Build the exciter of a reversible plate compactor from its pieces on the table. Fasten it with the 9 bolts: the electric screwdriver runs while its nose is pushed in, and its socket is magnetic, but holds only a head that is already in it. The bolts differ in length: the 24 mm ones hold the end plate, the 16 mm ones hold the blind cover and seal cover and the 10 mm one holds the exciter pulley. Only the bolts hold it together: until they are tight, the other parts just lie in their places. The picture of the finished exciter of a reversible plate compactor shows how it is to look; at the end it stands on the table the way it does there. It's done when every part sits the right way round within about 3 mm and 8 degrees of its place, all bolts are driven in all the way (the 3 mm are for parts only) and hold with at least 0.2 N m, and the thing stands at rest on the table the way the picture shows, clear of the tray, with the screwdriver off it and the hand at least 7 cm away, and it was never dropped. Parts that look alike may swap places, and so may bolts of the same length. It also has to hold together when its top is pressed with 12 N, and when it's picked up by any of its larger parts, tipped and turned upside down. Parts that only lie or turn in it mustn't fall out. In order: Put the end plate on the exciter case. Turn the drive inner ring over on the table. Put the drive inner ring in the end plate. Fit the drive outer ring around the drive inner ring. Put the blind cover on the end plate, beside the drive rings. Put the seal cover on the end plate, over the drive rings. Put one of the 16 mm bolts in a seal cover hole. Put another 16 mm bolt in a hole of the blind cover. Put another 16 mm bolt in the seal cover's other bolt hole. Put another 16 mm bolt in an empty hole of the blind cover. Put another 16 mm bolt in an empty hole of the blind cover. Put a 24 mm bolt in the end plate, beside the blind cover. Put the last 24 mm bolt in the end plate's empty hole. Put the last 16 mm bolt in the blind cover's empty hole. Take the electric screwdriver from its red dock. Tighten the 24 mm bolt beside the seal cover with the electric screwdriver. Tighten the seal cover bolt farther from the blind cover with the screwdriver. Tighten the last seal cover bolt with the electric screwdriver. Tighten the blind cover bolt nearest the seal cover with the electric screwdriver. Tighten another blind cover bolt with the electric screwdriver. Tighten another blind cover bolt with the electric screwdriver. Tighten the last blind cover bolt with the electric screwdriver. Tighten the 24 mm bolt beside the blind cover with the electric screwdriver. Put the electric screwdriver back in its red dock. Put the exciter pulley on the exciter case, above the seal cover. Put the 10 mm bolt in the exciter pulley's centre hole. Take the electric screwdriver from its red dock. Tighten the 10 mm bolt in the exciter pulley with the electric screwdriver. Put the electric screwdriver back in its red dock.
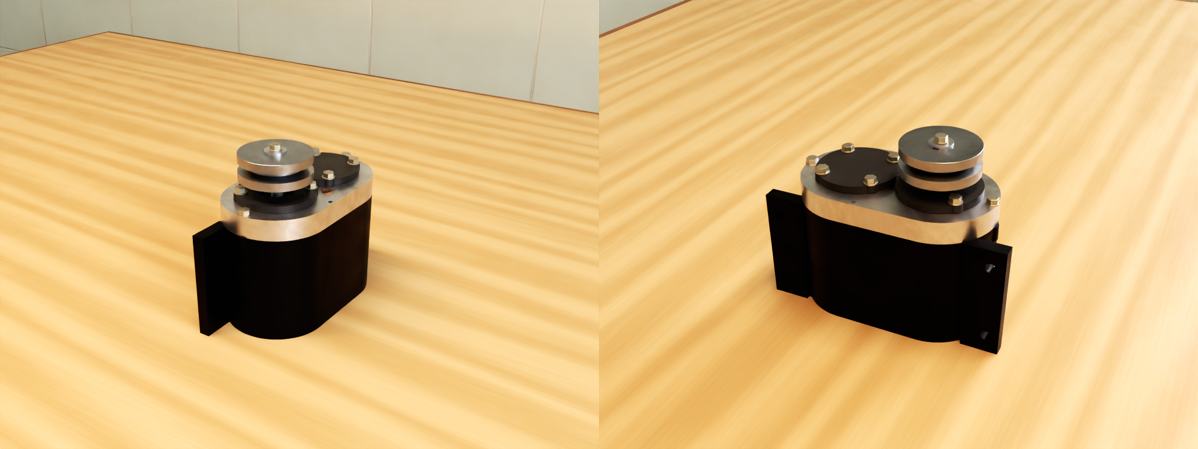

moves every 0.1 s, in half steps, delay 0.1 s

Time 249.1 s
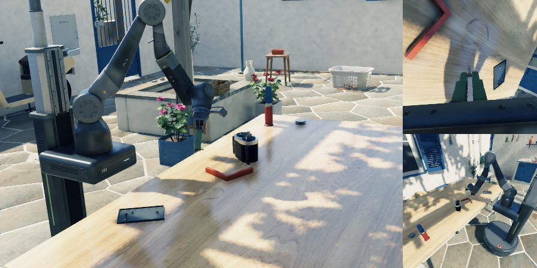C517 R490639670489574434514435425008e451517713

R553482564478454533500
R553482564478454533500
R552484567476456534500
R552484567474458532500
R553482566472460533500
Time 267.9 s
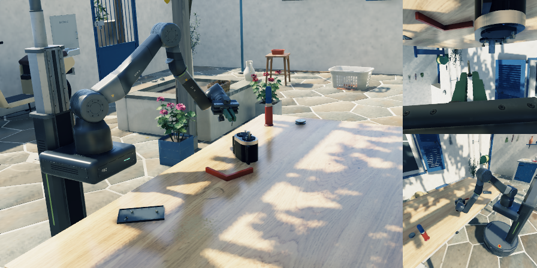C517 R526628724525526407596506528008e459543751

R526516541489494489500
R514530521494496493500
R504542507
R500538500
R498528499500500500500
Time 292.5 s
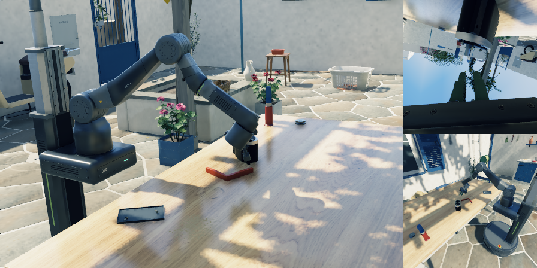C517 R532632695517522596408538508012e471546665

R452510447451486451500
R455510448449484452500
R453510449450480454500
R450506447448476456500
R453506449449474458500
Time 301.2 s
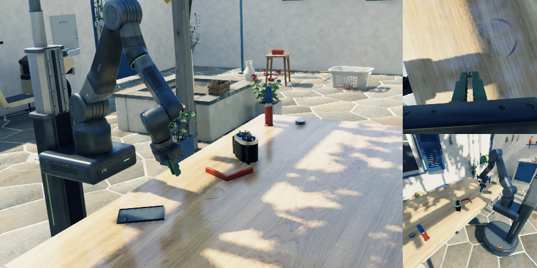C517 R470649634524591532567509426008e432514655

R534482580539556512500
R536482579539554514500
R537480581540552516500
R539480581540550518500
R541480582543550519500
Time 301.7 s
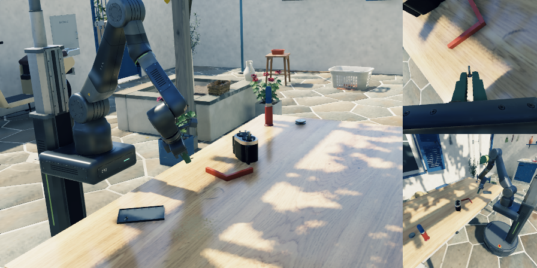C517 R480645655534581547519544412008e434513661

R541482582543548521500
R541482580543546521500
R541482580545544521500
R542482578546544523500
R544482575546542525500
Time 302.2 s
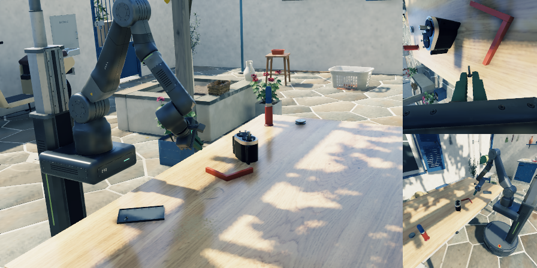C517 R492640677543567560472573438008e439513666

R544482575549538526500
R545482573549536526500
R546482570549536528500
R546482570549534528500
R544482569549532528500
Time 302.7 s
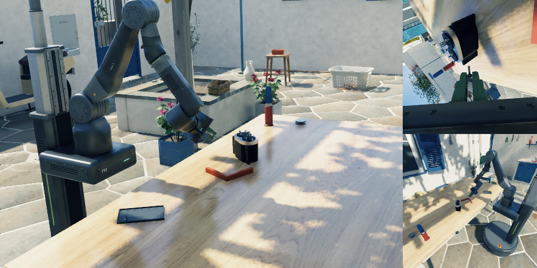C517 R506635698553549569436576496008e447517673

R543484567549530528500
R542484563549528528500
R544484561551526527500
R543486559552524529500
R545488556552522529500
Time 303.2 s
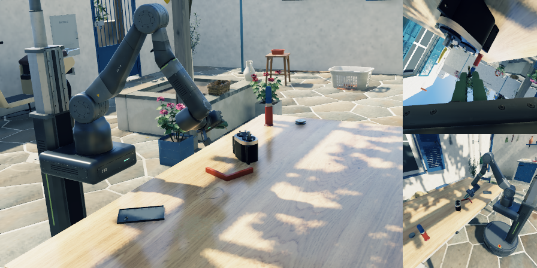C517 R518630716561531573424547545008e456522679

R544490554551520527500
R541494551549518526500
R532504541539512520500
R520520528528508513500
R510538514514504506500
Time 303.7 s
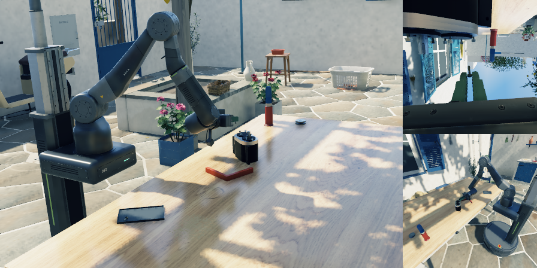C517 R528629728567516573426507567008e463529684

R504546505505502503500
R498538499
R497524497
R498510499
hold
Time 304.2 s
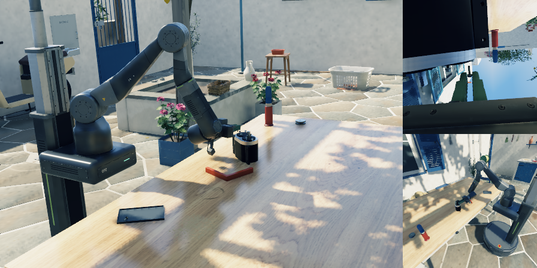C517 R530639730568513572427500569008e471539683

hold
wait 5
R498502499
R498504499
R498506499
R498506499
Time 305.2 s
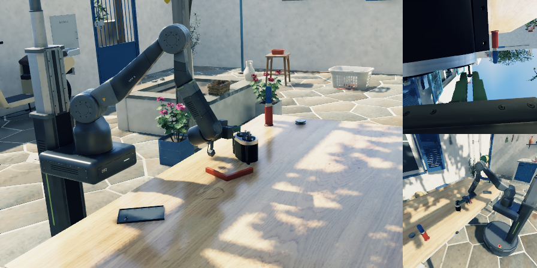C517 R530640730568513572427500569008e472540683

hold
hold
hold
hold
hold
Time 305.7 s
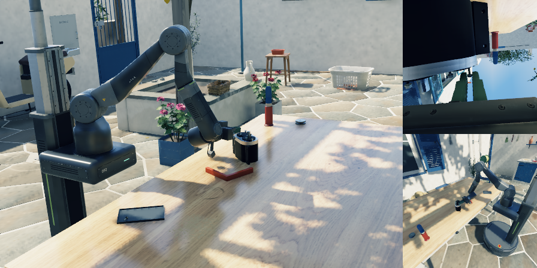C517 R530641730568513572427500569008e472540683

hold
hold
R498502499
R498506499
R498506499
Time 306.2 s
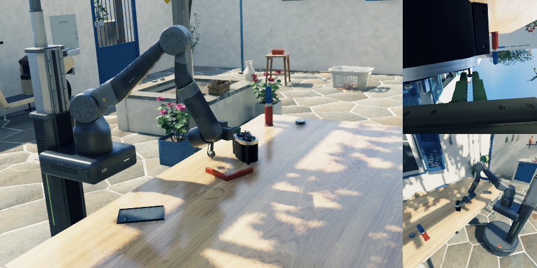C517 R530642730568514572427500569008e472541683

R498504499
R498502499502500499515
R498500501502500499504
R498498501500500500500
hold
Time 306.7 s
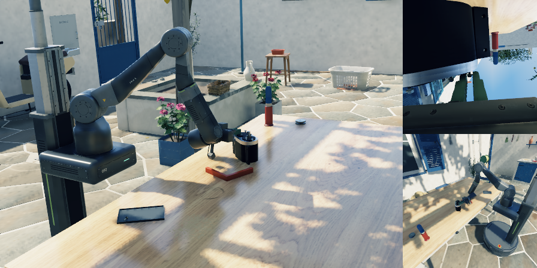C517 R530643730568513572427499569020e473542683

hold
hold
hold
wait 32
R496488499
R496474499
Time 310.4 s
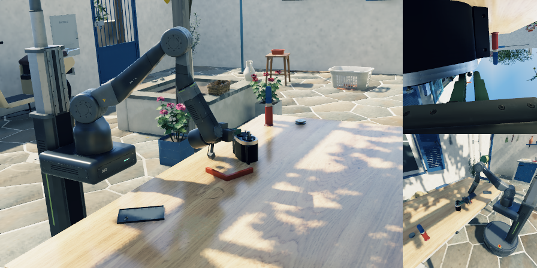C517 R530643730568513572427499569012e473542683

R498474499489498497500
R498486499476496494500
R498494499462492492500
R498496499452490490500
R498494499445486488500
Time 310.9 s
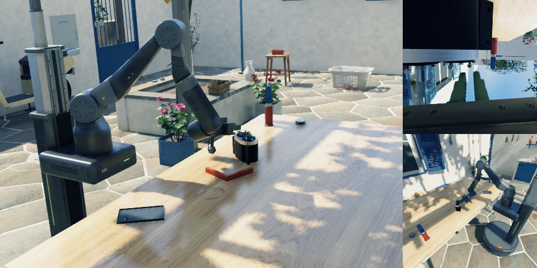C517 R530639729566523571425513565012e468534685

R495496497439480490500
R495496497437476490500
R493496498439474490500
R493496496440470492500
R495496495440468494500
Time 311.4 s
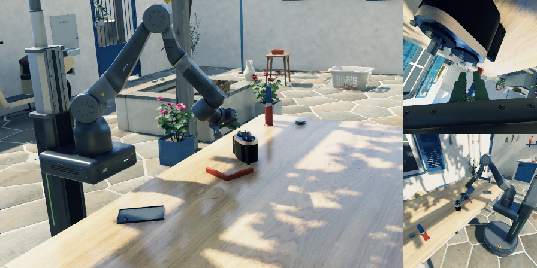C517 R529638729556557561419552527012e454518696

R495494495443464497500
R493494496446460498500
R493494496448458500500
R492494494449456502500
R492494492450454506500
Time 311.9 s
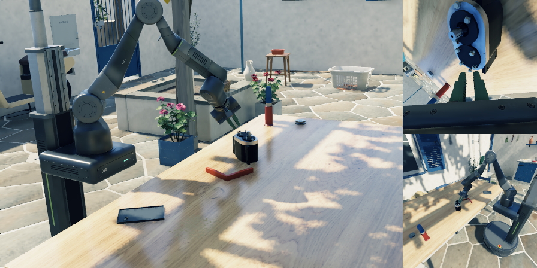C517 R528637727540580545420555474012e448514706

R490494492452452507500
R490494492457450510500
R487494491458448514500
R489492491462448514500
R490492492467450517500
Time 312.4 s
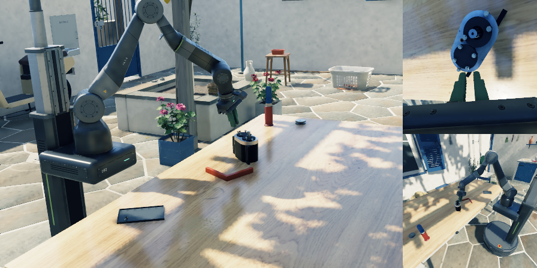C517 R526635725519596520443527423012e448515714

R492492494471456516500
R493494496477464515500
R495498495486476510500
R497502497493486506500
R498502499497494503500
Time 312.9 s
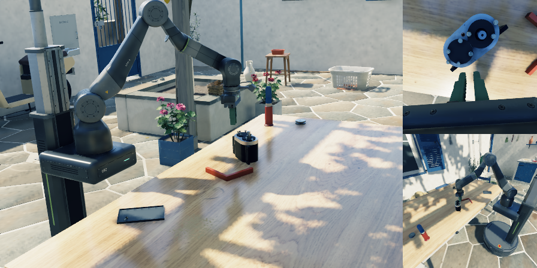C517 R525634724501600501474501403012e451518719

hold
hold
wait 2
B500502500
B500508500
B500517500
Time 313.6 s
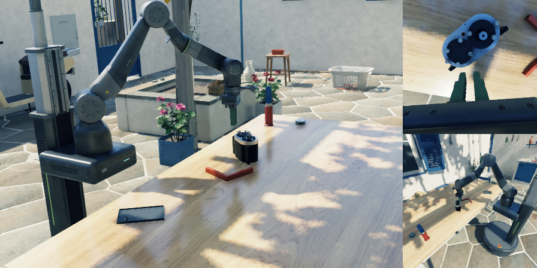C517 R525634724500600500476500403012e452519719

B499526500
R499500502 B499534500
B499541500
B499548501
B499555501
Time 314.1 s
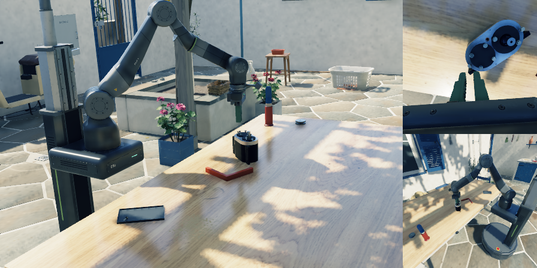C517 R533634737500600500476500403012e460519732

B499560500
B499564500
B499567501
B499570501
B499571500
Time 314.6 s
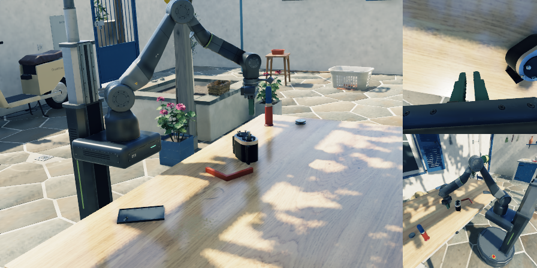C517 R550634766500600500477500403012e477519761

B499570500
B499568501
B499566501
B499563500
B499558500
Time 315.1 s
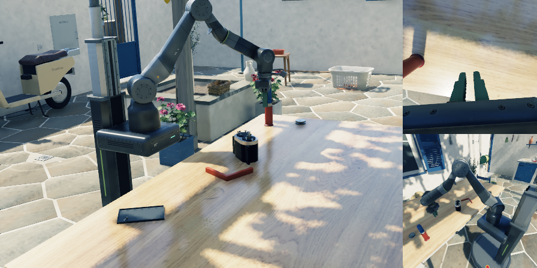C517 R569634798500600500477500403012e496519793

B499552500
B499546500
B499539500
B499531501
B500522501
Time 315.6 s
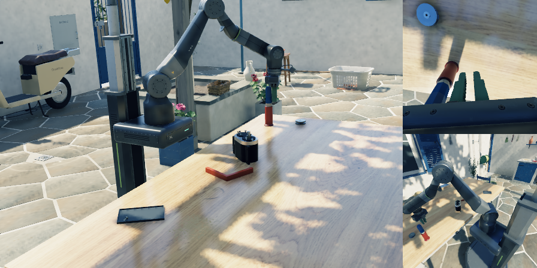C517 R584634823500600499477499403012e511519819

B500513500
hold
hold
hold
hold
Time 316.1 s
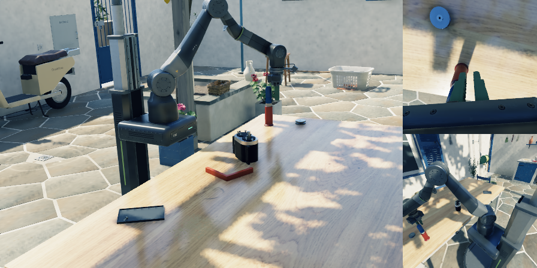C517 R586634827500600500477500403012e513519822

hold
hold
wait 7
R498496499
R498482499
R498464501
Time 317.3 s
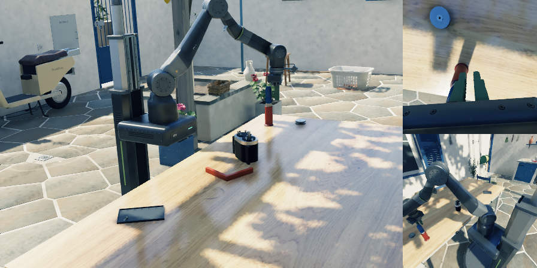C517 R586634827500600500477500403012e513519822

R496448501
R496438501
R498432501
R498430501500500500536
R492436508500498500500
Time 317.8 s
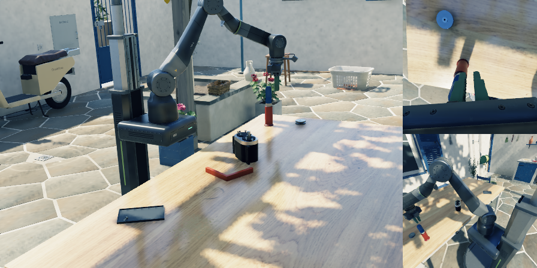C517 R586619827500600500477500403012e505513820

R482446517
R471462531500494500500
R461480540500492500500
R465494539500494500500
R472504526500496500500
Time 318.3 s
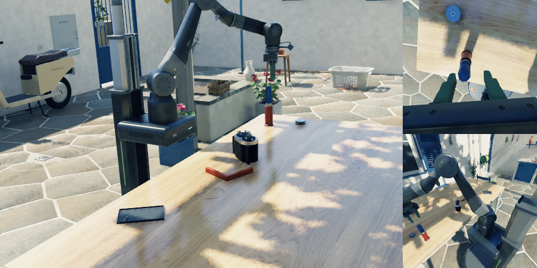C517 R581609834500600500481500402048e499509821

R483514513
R490520503
hold
hold
R498498499
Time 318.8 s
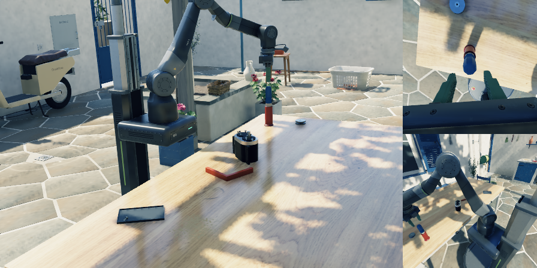C517 R577612837500600499482499402048e497508823

hold
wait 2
R498502499
R498512499502498499500
R498526499
R498542499500498500500
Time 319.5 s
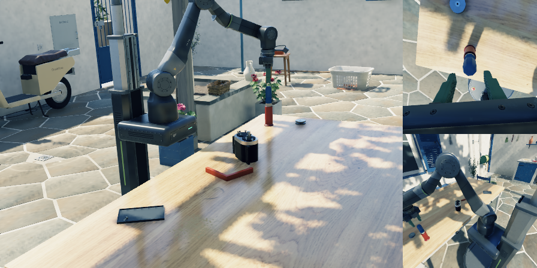C517 R577614837500600500483500401048e498509823

R500554500
R500564500
R498566499
R498560499
R498550499
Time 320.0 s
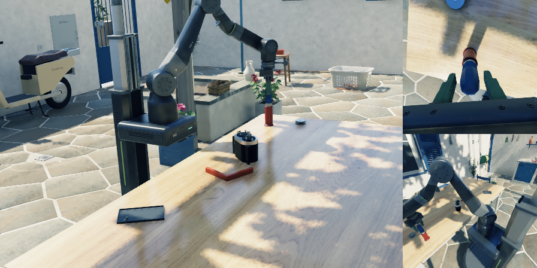C517 R577632837500600500484500401048e506515826

R498536499
R498522499
R499510498
R498502499
hold
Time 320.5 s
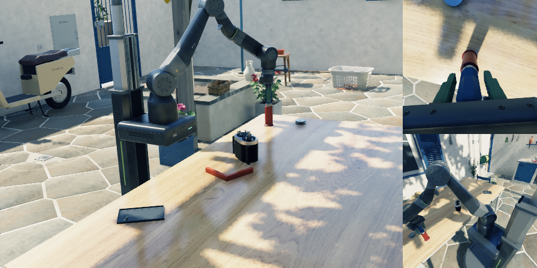C517 R577638837500600500484500401048e509517827

hold
R498498501500500500460
R498498501500500500460
R498498499500500500460
R498498499500500500460
R498498499500500500490
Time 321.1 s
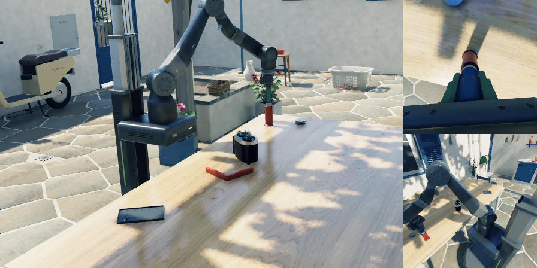C517 R577637837500600500484500401030e509517827

R498498499500500500490
R498498499500500500490
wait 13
R498488499
R498470499
R498448499
R498430501
R498420501
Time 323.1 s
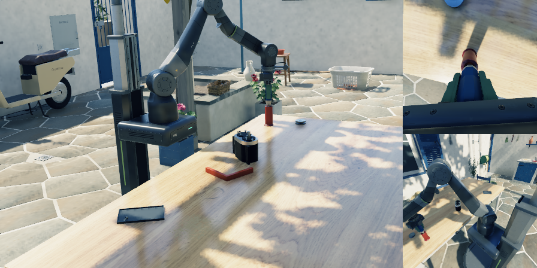C517 R577632837500600500484500401030e506515826

R496412499
R496410495
R497412490
R493428475500502500500
R486448456500504500500
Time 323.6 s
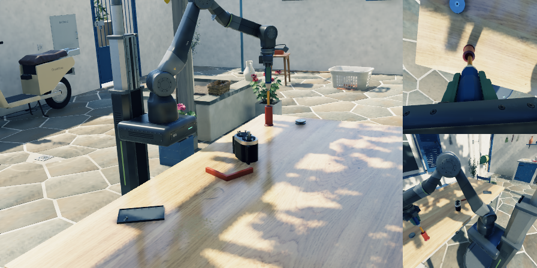C517 R577609836500600500484500401030e496507822

R481470431500508500500
R476484413500510500500
R475490403500510500500
R475490401500510500500
R475490401500512500500
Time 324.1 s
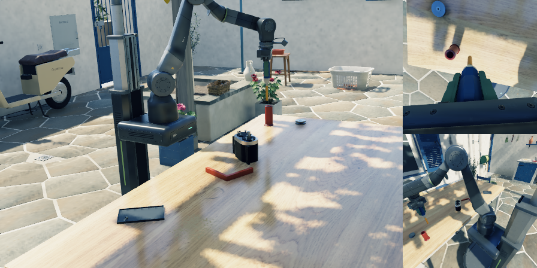C517 R572602817500600500477500403030e489502812

R477490401500512500500
R475492401498510501500
R473490402498510499500
R473490402498510499500
R476490399500510500500
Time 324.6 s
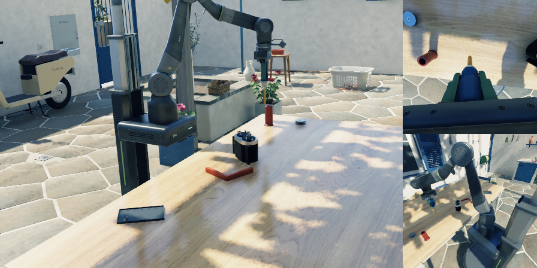C517 R566600791500600500467500406030e484500803

R476492399500510500500
R475494401500512500500
R472496400498512501500
R474498397498510501500
R474500397500510500500
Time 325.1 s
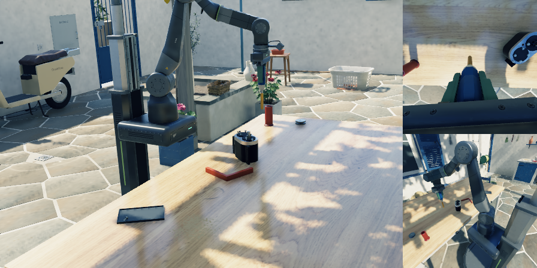C517 R559599763500600501458501409030e482499794

R474504399500510500500
R474506399498510501500
R473506402498510501500
R471506402498512501500
R471506402500512500500
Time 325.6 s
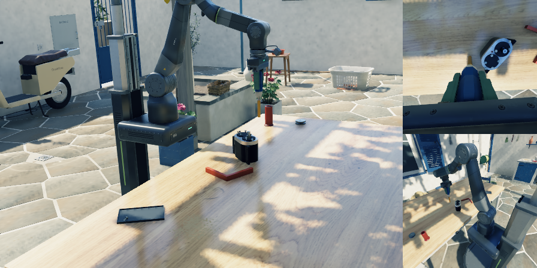C517 R552601733500600501448501414030e485502781

R473506402500510500500
R477504403498510501500
R480506414498510499500
R481510431499508498500
R484520457500504500500
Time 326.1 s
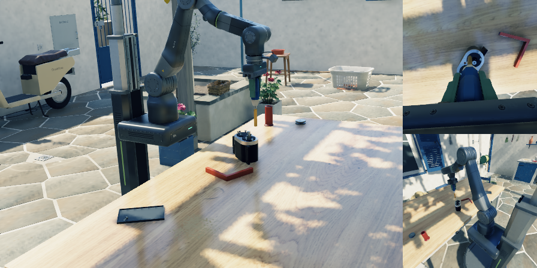C517 R546603710500600501441501419030e488506771

R490534478498502501500
R496538495
R498530501
R499516502
hold
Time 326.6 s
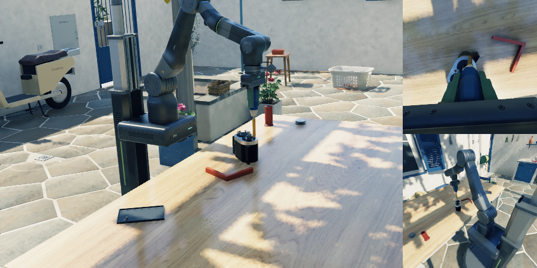C517 R544612703500600500439500421030e491509766

hold
hold
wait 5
R493498506
R488498510
R488500510
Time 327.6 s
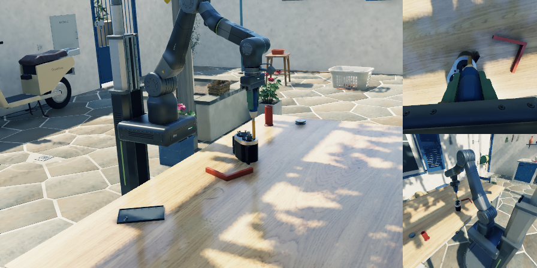C517 R543613704500600500439500421030e491509766

R491500507
R497500505
R499500502
R499502502
R498504501
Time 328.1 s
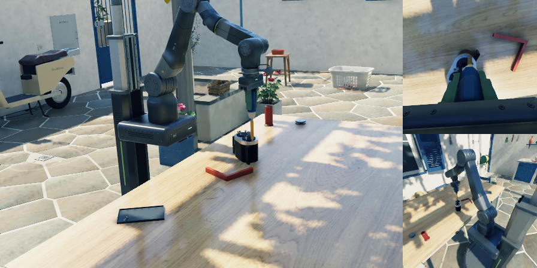C517 R542614705500600500439500421030e490509766

R499506502
R499510502
hold
hold
hold
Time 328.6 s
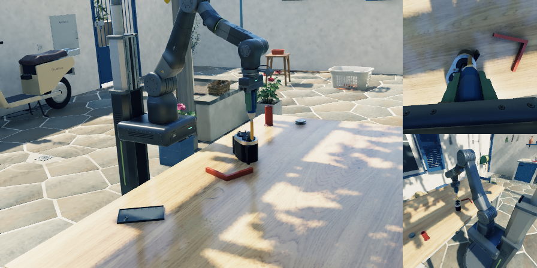C517 R542614705500600500439500421030e490509766

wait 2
R498504501
R498506501
R499508502
hold
R499506502
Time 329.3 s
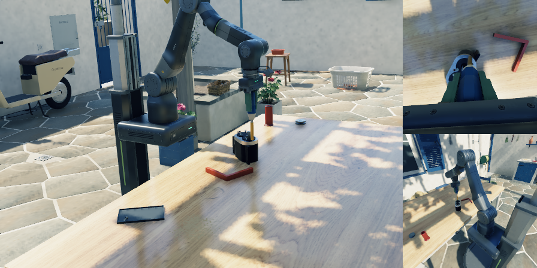C517 R542615705500600500439500421030e491509766

R498508501
hold
hold
R499508502
hold
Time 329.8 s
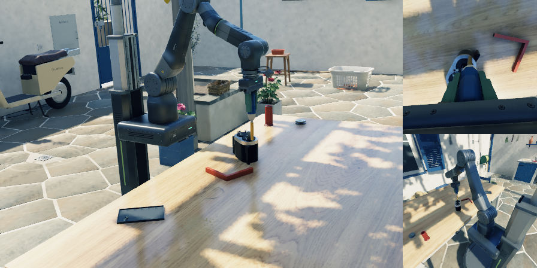C517 R542615705500600500439500421030e491509766

R499508502
hold
R498508501
hold
R499508502
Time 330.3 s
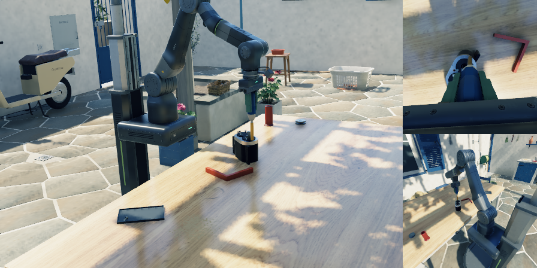C517 R542616705500600500439500421030e491509766

R499510502
hold
hold
hold
hold
